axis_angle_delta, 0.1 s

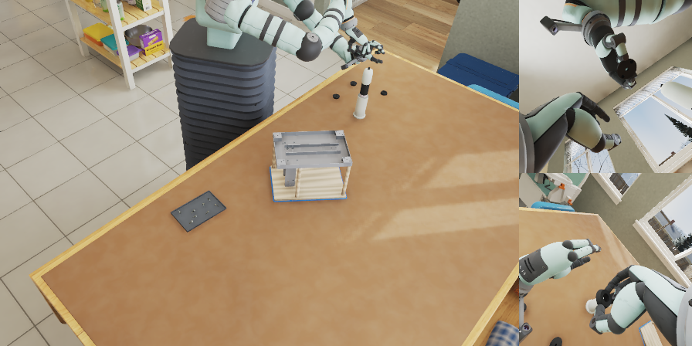R 505 -9 952, 0 0 -100, 90 -45 0, 14, tips 13 20 90, 14 56 92, 5 37 58. L 592 22 947, 70 -71 0, 0 0 -100, 15, tips 13 -20 104, 13 -59 106, 5 -37 62. Base. Camera 521 -1576 1892, -17 67 -72, 97 25 1

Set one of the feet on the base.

right position: 0.0 0.0 0.0; gripper: 1.1; thumb: 0.0 0.2 0.0; index: 0.1 -0.4 -0.1; middle: 0.0 0.0 0.0
left position: 0.0 0.0 0.0; gripper: 1.5; thumb: 0.0 0.0 0.0; index: 0.0 0.1 0.0; middle: 0.0 0.0 0.0
base: 0.0 0.0 0.0
